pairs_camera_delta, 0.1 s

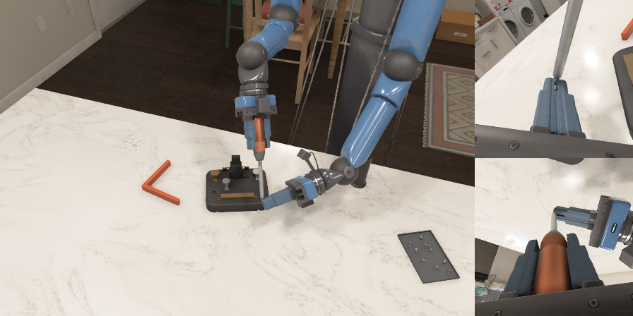R 54 -35 1057, 8 99 9, 88 -11 45, 32. L 78 118 1074, -92 37 -13, -17 -8 98, 2. Base. Camera 1674, 0 -74 -68

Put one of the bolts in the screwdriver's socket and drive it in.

R: position x=+0 y=+1 z=+1 rotation rx=+1.0 ry=+10.0 rz=+1.0 grip=-32 | L: position x=+0 y=-1 z=+0 rotation rx=-0.1 ry=-0.1 rz=+0.3 grip=-2 | base forward=+0 left=+0 turn_left=+0.0
